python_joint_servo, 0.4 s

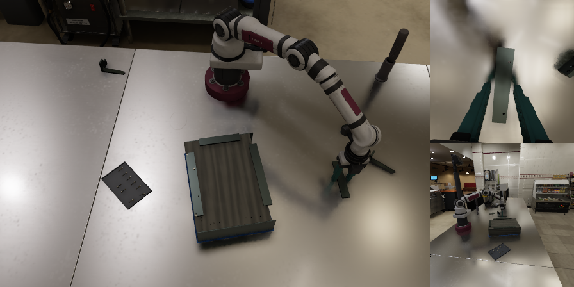R joints -46 69 50 -20 71 18, 380 398 13, 0 0 -100, -15 99 0, 37. Camera 981 36 1108, -54 -5 -84, -8 100 0
arm.servo_j([-0.808, 1.210, 0.876, -0.343, 1.241, 0.313])
arm.gripper.move(0.037)

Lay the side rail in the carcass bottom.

arm.gripper.move(0.000)
